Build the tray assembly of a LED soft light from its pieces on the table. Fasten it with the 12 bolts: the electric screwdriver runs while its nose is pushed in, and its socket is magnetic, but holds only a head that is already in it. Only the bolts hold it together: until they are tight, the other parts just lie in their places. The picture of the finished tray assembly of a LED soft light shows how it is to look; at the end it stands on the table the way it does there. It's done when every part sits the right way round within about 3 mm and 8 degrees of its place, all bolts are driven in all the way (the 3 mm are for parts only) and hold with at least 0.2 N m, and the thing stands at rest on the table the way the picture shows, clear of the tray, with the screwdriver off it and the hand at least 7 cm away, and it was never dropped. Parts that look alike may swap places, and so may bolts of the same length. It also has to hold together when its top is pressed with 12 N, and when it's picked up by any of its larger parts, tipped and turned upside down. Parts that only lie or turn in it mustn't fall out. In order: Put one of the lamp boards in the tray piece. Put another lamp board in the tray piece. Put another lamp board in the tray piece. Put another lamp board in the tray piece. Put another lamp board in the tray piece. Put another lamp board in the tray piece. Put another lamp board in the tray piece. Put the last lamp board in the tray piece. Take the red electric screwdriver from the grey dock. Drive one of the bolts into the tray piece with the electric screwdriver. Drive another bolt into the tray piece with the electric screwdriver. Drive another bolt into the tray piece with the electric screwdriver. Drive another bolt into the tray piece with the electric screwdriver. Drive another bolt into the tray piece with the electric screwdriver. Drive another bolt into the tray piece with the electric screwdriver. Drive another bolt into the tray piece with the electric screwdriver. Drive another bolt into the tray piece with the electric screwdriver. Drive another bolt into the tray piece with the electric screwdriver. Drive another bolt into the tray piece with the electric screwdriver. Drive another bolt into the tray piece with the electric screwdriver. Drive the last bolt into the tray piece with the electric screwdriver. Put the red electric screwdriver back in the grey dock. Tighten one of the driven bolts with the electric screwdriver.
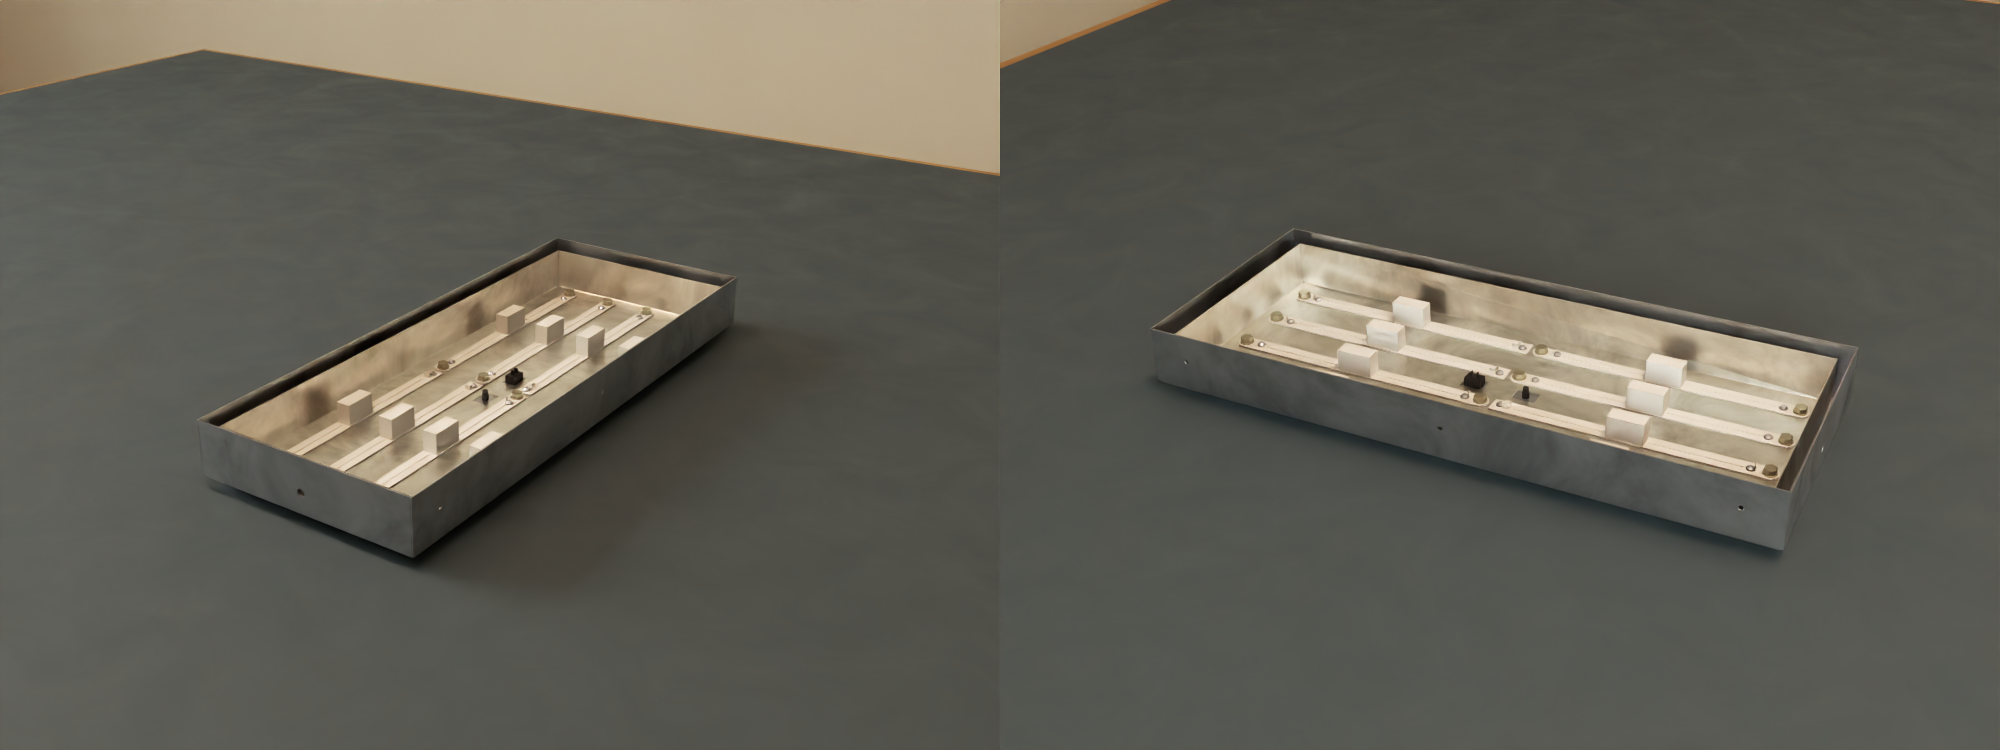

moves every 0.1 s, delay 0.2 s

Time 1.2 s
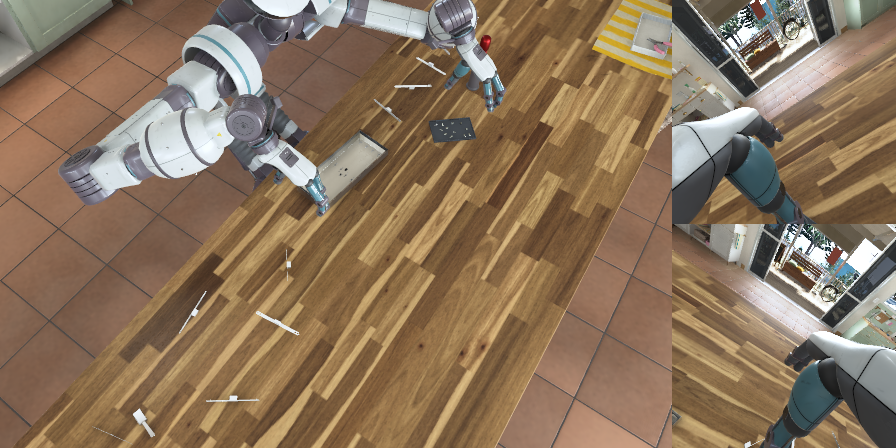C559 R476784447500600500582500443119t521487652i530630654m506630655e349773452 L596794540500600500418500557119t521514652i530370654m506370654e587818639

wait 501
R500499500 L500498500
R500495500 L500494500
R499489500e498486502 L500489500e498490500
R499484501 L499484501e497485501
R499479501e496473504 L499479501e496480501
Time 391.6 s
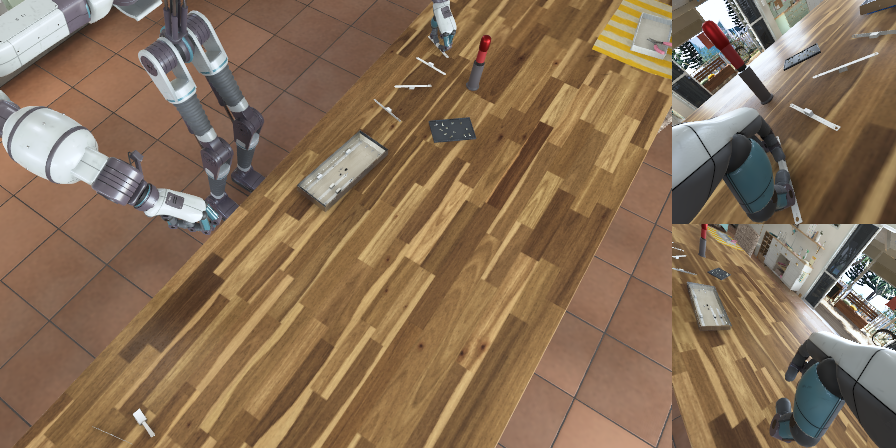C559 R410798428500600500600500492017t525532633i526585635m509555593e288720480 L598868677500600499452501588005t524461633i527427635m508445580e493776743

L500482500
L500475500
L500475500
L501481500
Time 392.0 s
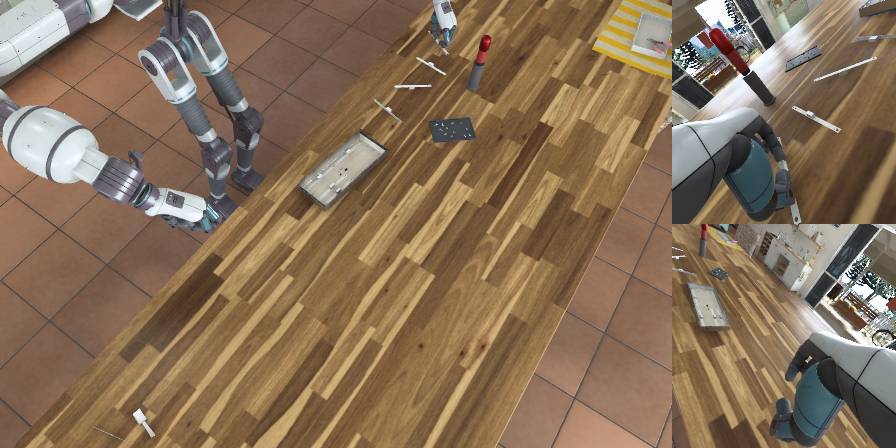C559 R411797428500600500600500492017t525532633i526585635m509555593e288719480 L598863678500600500452500588005t524460633i527427636m508445579e491776745

L500491500
hold
hold
L500500500i501505498
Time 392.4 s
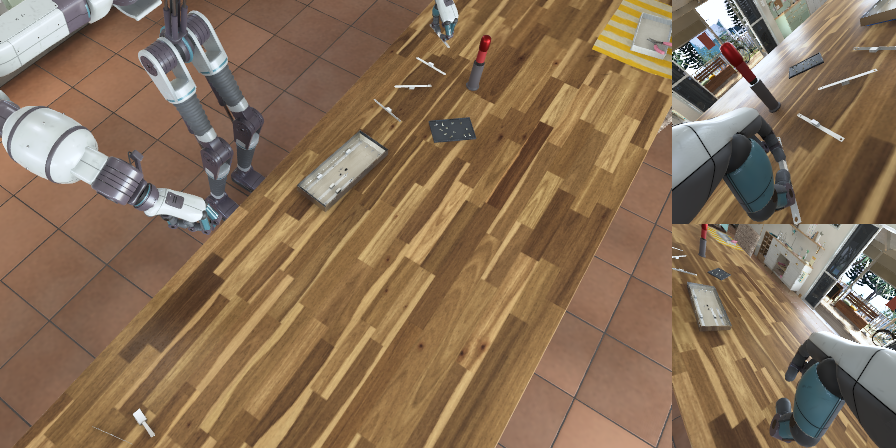C559 R410798428500600500600500492017t525532633i526585635m509555593e288719480 L598856678500600500452500588005t524460633i527427636m508445579e491771748

hold
hold
Li500504498
hold
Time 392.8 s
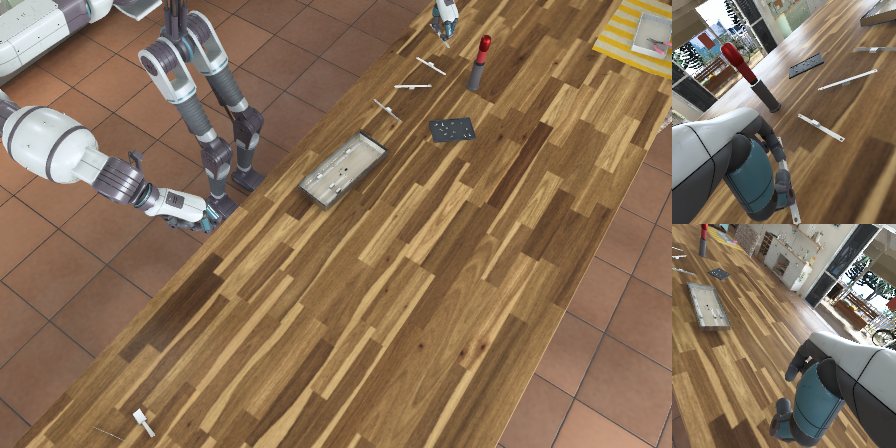C559 R411798428500600500600500492017t525532633i526585635m509555593e288719480 L598856678500600500452500588005t524461633i528427636m508445579e491771748

hold
hold
hold
hold
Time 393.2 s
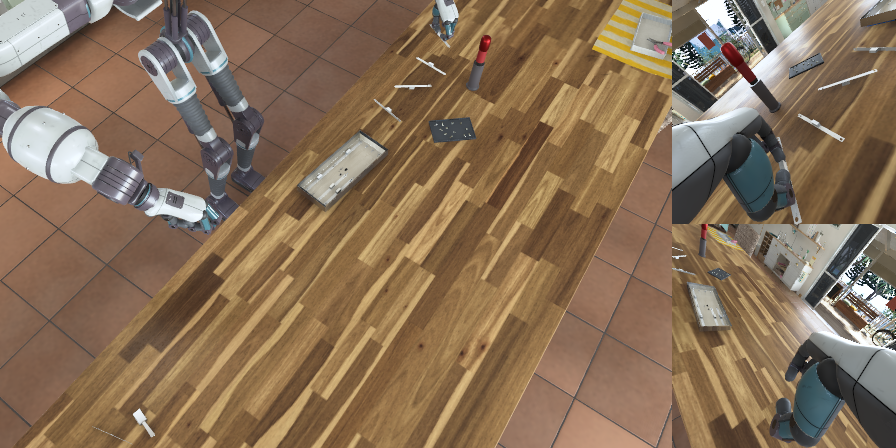C559 R411798428500600500600500492017t525532633i526585635m509555593e288719480 L598856678500600500452500588005t524461633i527427635m508445579e491771748

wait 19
Lt501496499
hold
Li501505497
hold
hold
Li501504498
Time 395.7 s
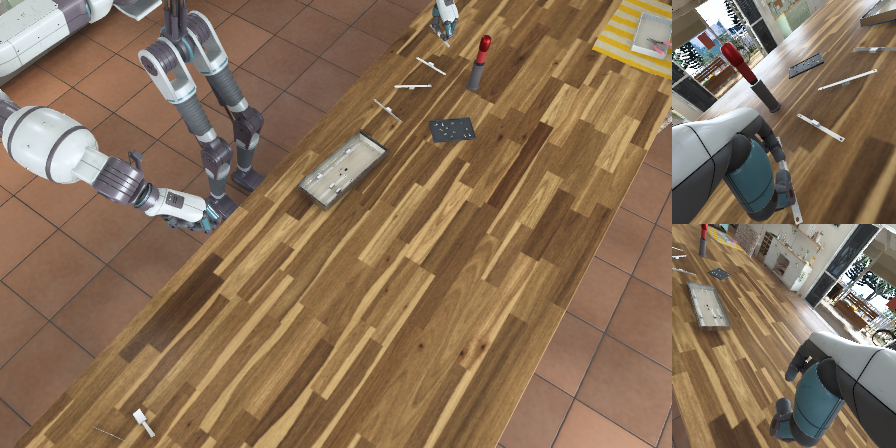C559 R411798428500600500600500492017t525532633i526585635m509555593e288719480 L598856678500600500452500588005t524461634i527427635m508445579e491771748

hold
hold
hold
hold
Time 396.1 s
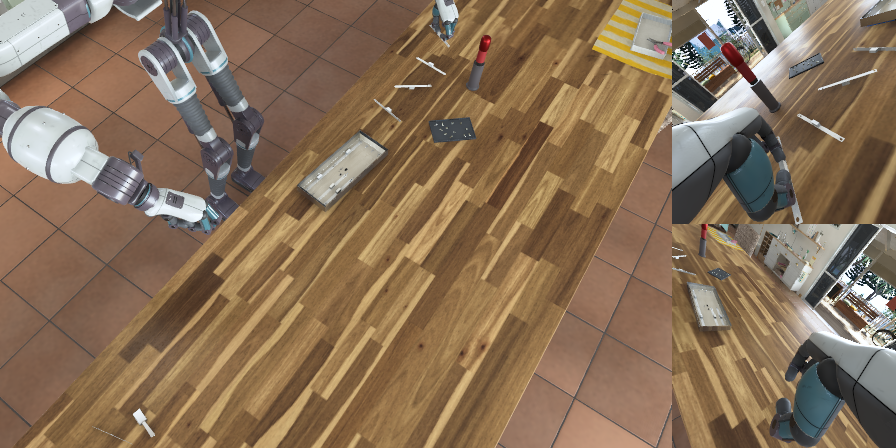C559 R411798428500600500600500492017t525532633i526585635m509555593e288719480 L598856678500600500452500588005t524461634i527427635m508445579e491771748

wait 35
L500499499
L498495496
L493490490
L485485479500501500500
L478484468500502500500
L474487460500503500500e502488504
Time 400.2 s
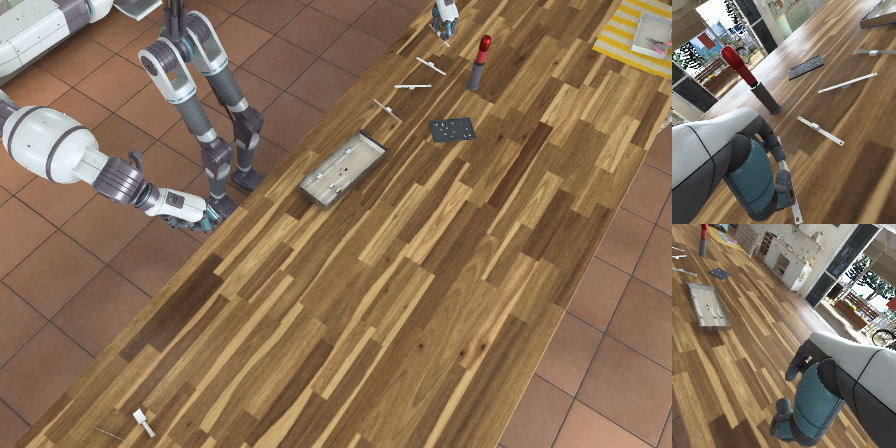C559 R411798428500600500600500492017t525532633i526585635m509555593e288719480 L597854676500600500452500588005t524461634i527427635m508445579e491769749

L473492457500504500500
L473495457500505500500
L473496457499506501500
L472497456499508501500
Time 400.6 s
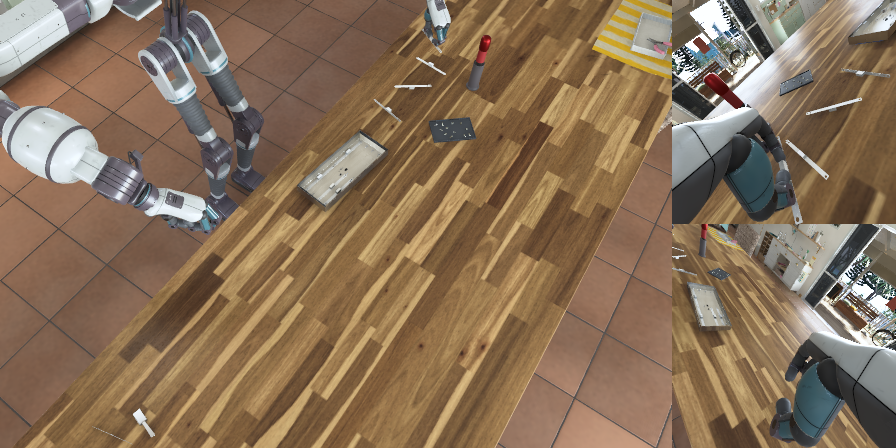C559 R410798428500600500600500492017t525532633i526585635m509555593e288719480 L587849661500600501456500590005t524461634i527427635m508445579e492765750

L472496455499509500500
L472496456500510500500
L471497458500512501500
L471499458500512501500
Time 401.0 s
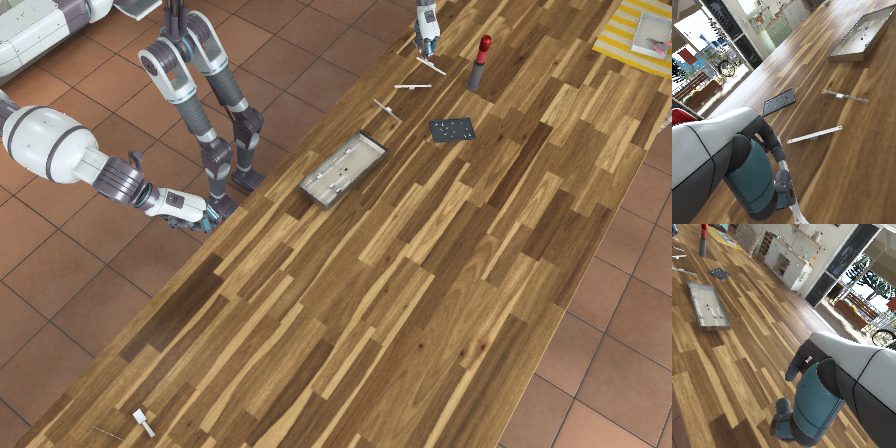C559 R411798428500600500600500492017t525532633i526585635m509555593e288719480 L576847642500600500465500594005t524461634i527427635m508445579e493770747

L472500458499512500500
L472499457499512500500
L472499457500512500500
L472498456500512501500
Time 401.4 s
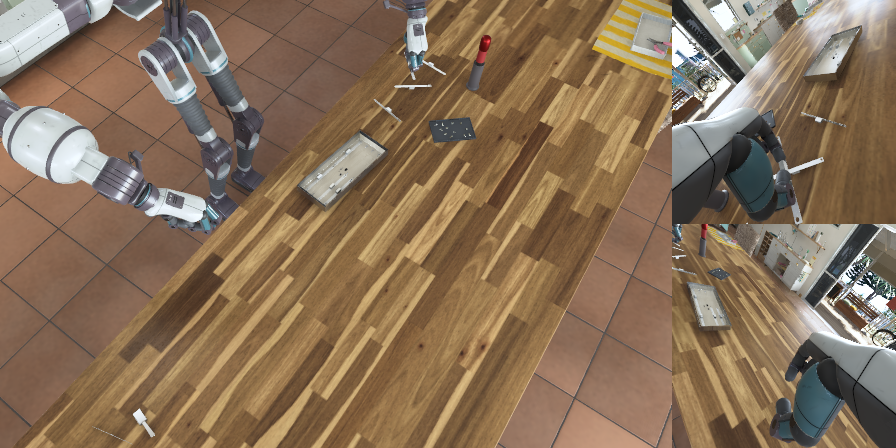C559 R411798428500600500600500492017t525532633i526585635m509555593e288720480 L564847624500600500481500598005t524461634i527427635m508445579e495778740

L472498455500512501500
L471499455500512500500
L470500456499512500500
L471500457499512500500
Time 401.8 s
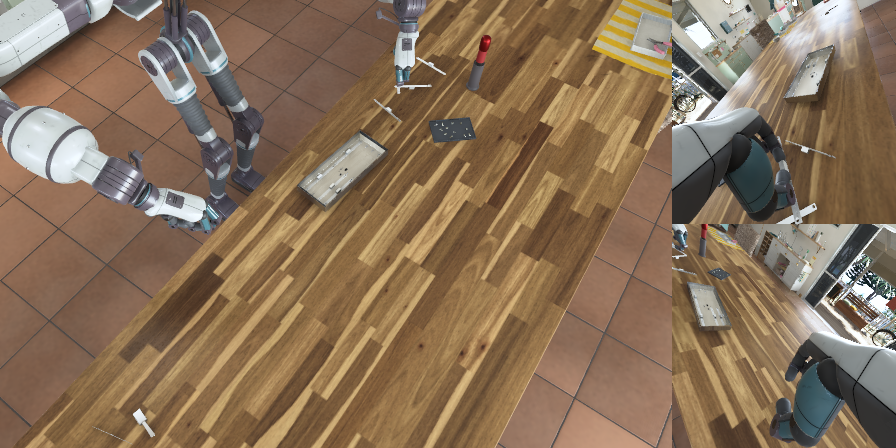C559 R411798428500600500600500492017t525532633i526585635m509555593e288719480 L552846606500600500499500600005t524461634i527427635m508445579e498786729

L472500458500512501500
L473499458500512501500
L473500457500512500500
L472501456500512500500
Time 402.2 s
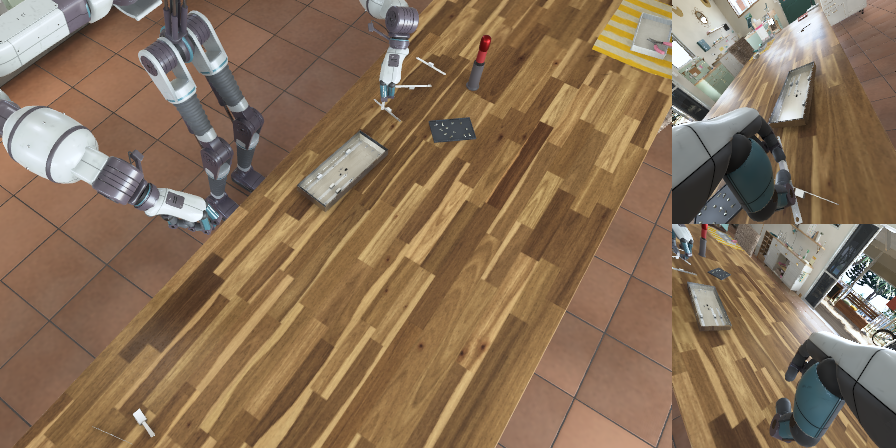C559 R411797428500600500600500492017t525532633i526585635m509555593e288719480 L540846588500600500517500599005t524461634i527427635m508445579e502794715

L471502456500512500500
L471501456500512500500
L472501457500512500500
L471502457500512500500
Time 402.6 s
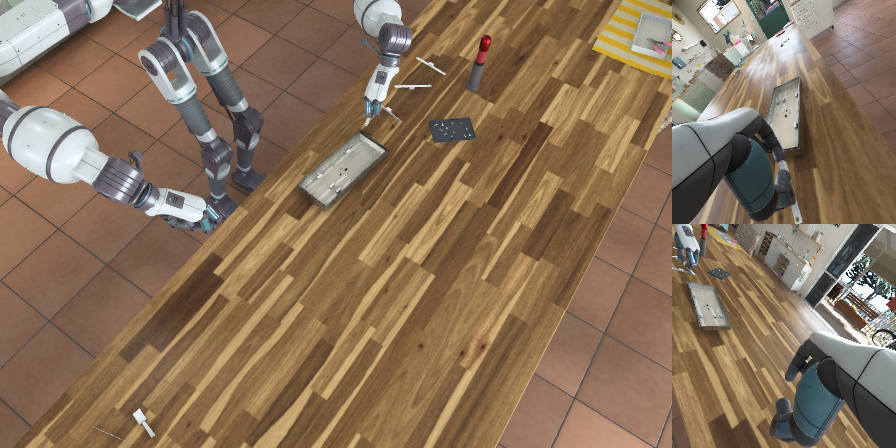C559 R411798428500600500600500492017t525532633i526585635m509555593e288720480 L528847570500600500534500594005t524461634i527427635m508445579e504801698

L470504457499512500500
L471504457499511501500
L471503457500510501500
L472503456500508500500
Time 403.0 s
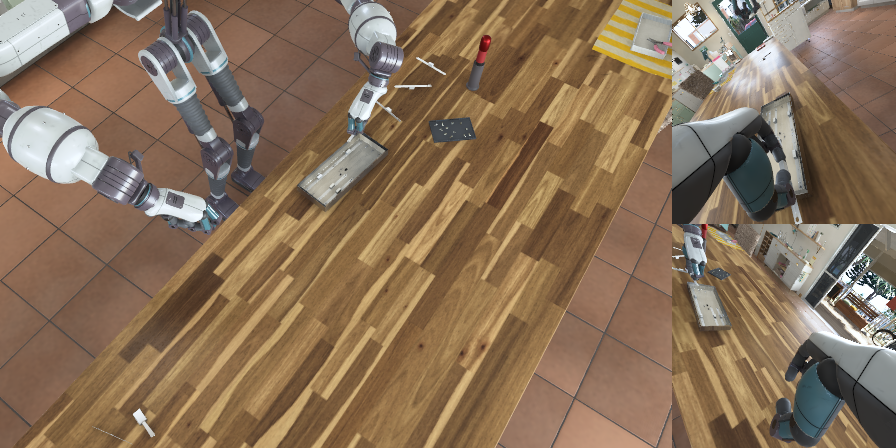C559 R411798428500600500600500492017t525532633i526585635m509555593e288720480 L516848552500600500550500587005t524461634i527427635m508445579e506805680

L473503455500507499500e498502454
L473505455500506500500
L473506456499505500500
L474510461499503500500
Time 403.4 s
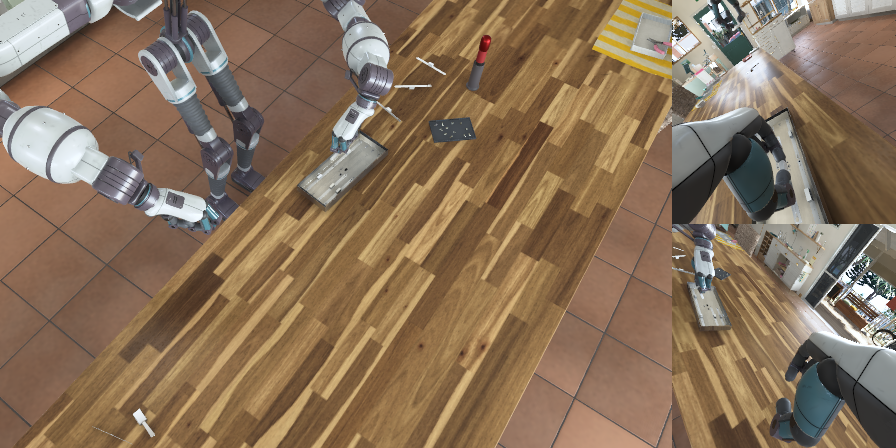C559 R411798428500600500600500492017t525532633i526585635m509555593e288720480 L505849533499600501560500580005t524461634i527427635m508445579e505807660

L478512467
L483513474499501500500
L488514482
L495511491
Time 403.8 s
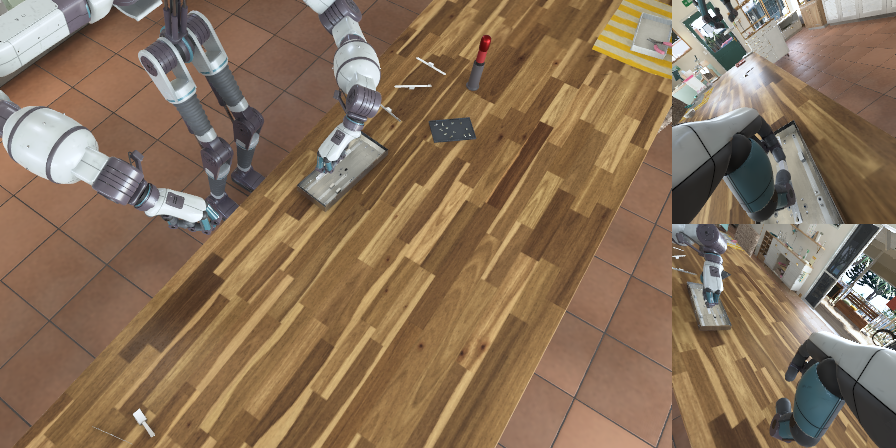C559 R411798428500600500600500492017t525532633i526585635m509555593e288720480 L494853516499600500564500576005t524461634i527427635m508445579e501809644

L498508498
L500504501
hold
hold
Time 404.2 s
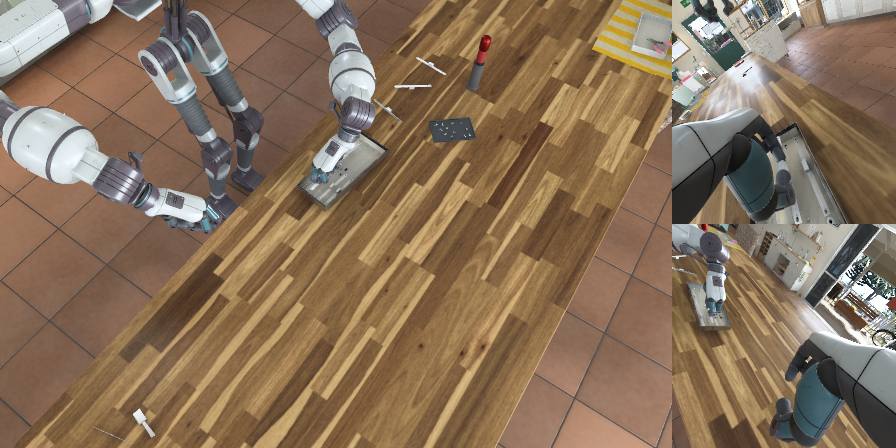C559 R411798428500600500600500492017t525532633i526585635m509555593e288720480 L491858511499600500565501576005t524461634i527427635m508445579e498810639

hold
Lt501495498
hold
hold
hold
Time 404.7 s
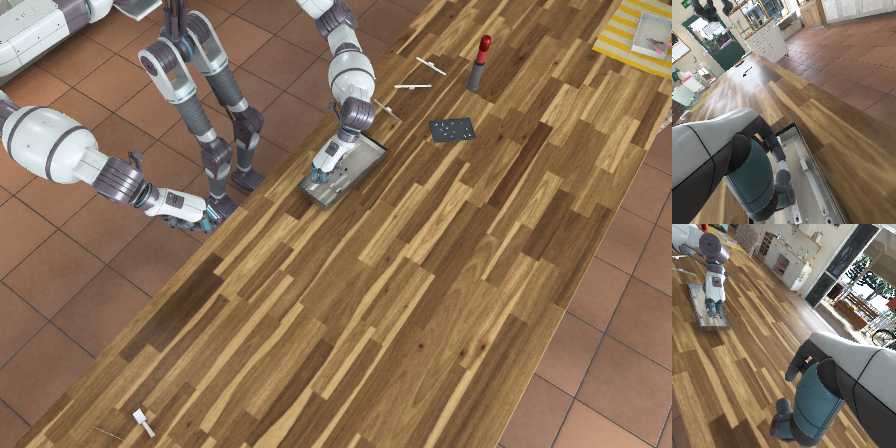C559 R411798428500600500600500492017t525532633i526585635m509555593e288720480 L491858511499600500565501576005t524461634i527427635m508445579e498810639

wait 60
L500501500
L500502499501500499500
L500504499
L500507499
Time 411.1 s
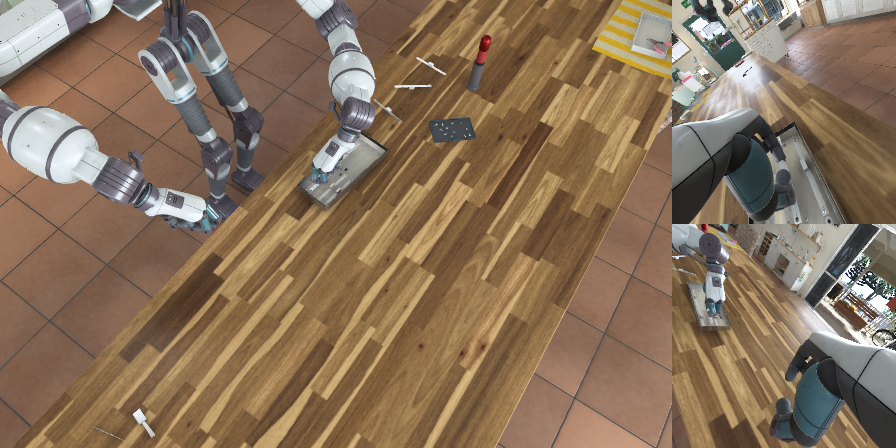C559 R411798428500600500600500492017t525532633i526585635m509555593e288720480 L491858512499600500565501576005t524461633i527427635m508445579e498810639

L500510499
L499510499
L500509499500499499500
L500507500
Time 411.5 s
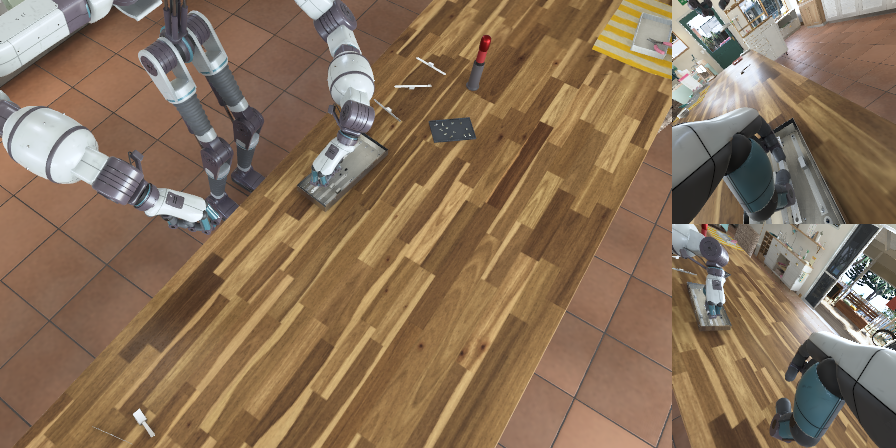C559 R411798428500600500600500492017t525532633i526585635m509555593e288720480 L491861511500600501565500576005t524461633i527427635m508445579e497811639

L500504500
hold
hold
hold
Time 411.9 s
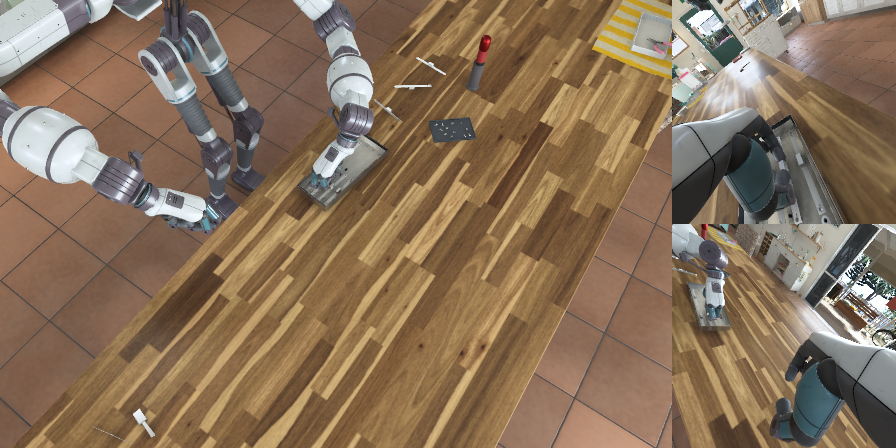C559 R411798428500600500600500492017t525532633i526585635m509555593e288720480 L491864511501600501564499577005t524461633i527427635m508445579e496811639

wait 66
L500501500
L500502500500500501500
L500503501
L500503500
L500503500499500500500
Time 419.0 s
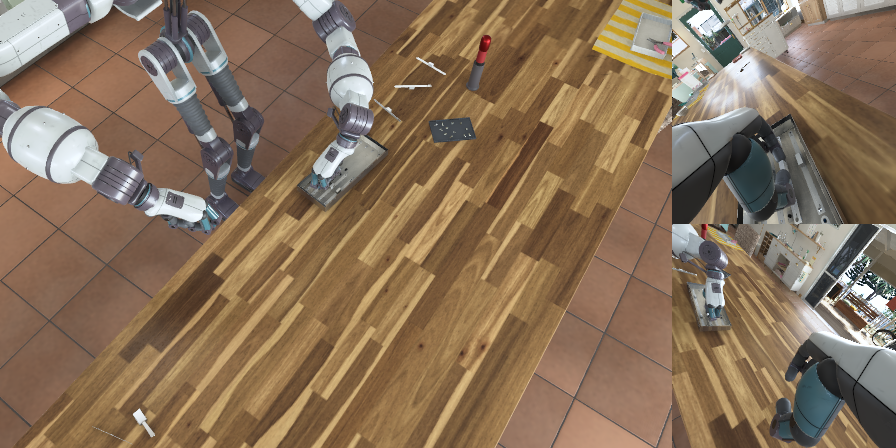C559 R411798428500600500600500492017t525532633i526585635m509555593e288720480 L491864511500600501564499577005t524461633i527427635m508445579e496812639

L500503500
L500503500
L500503500
L500503500
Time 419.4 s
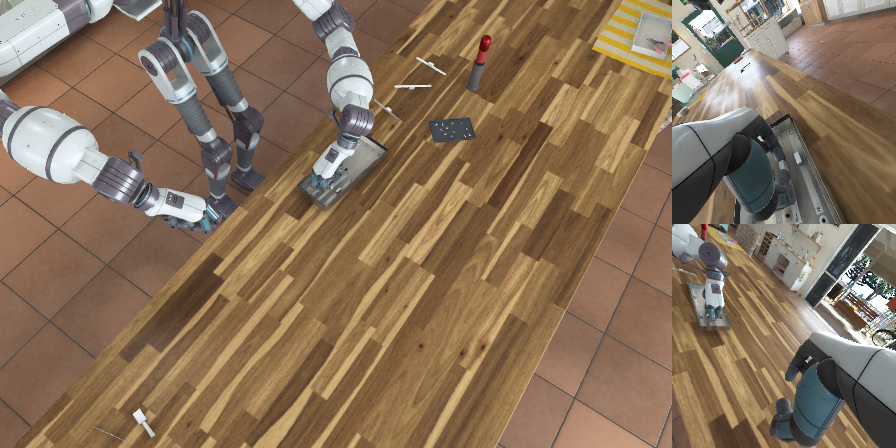C559 R411798428500600500600500492017t525532633i526585635m509555593e288720480 L491866511500600500564500577005t524461633i527427635m508445579e496812639

L500504501
L500504501
L500500500t501496499
hold
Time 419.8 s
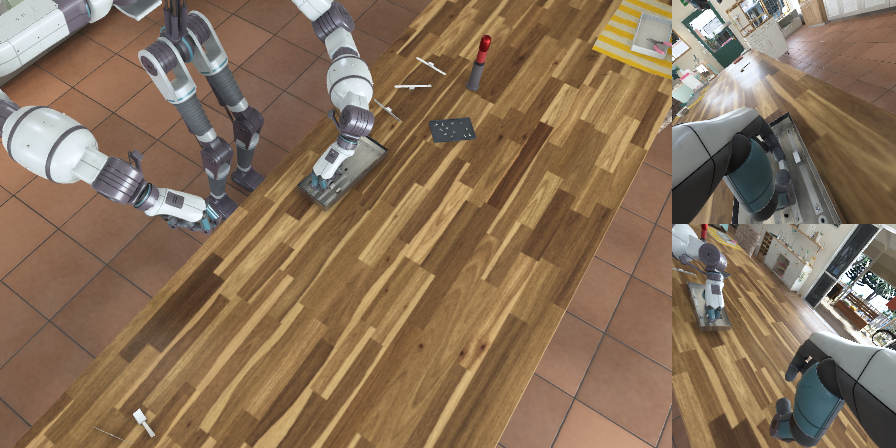C559 R410797428500600500600500492017t525532633i526585635m509555593e288719480 L491866511500600499564501577005t524461633i527427635m508445579e495812639

hold
hold
hold
hold
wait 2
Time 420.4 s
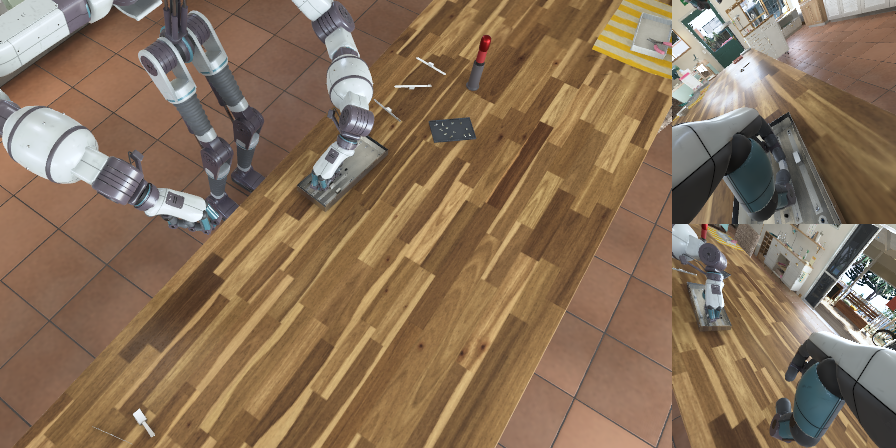C559 R411798428500600500600500492017t525532633i526585635m509555593e288720480 L491866511500600500564500577005t525461633i527427635m508445579e496812639

hold
hold
hold
hold
hold
hold
hold
hold
hold
hold
hold
hold
hold
hold
hold
hold
hold
Lt500496498
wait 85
Lt501496499
hold
hold
hold
hold
hold
hold
hold
Lt500497499i500503499
Lt500499500i500501500
Lt500501500i500499500
hold
Lt500501500i500499500
Lt500501500i500499500
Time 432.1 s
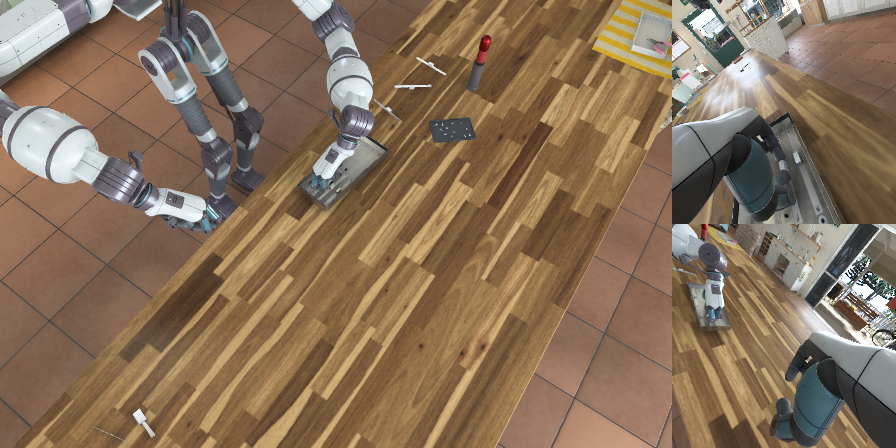C559 R411798428500600500600500492017t525532633i526585635m509555593e288720480 L491866511500600500564500577007t524462634i527426635m508445579e496812639

Lt500504500i499496500
Lt500508500i498490500m500501505
Lt500508501i498487500m500502509
Lt500504500i499488500m500502509
Li499492500m500500508
Li500497500m500499506
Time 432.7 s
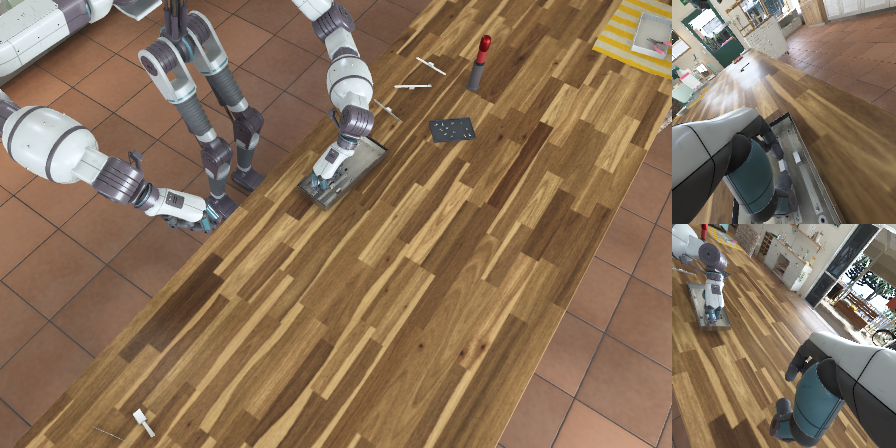C559 R411798428500600500600500492017t525532633i526585635m509555593e288720480 L491866511500600500564500577017t524469634i526417635m508446583e496812639

Lt500497499i500504500m500499503
Lt501495499i501507500m500500497
hold
Lt500498499m500500496
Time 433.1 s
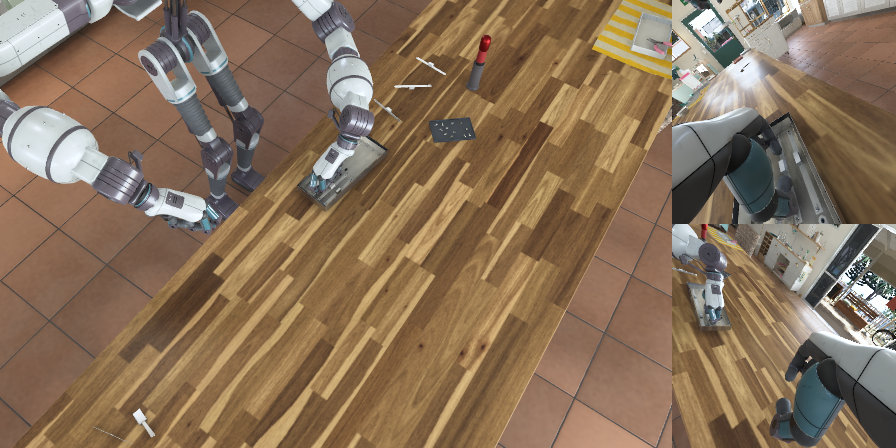C559 R411798428500600500600500492017t525532633i526585635m509555593e288720480 L491866511500600500564500577021t524469633i525411634m508446592e496812639

Lt500499500i500502500m500500496
Lt499503501i499498501m500500505
Lm500500506
hold
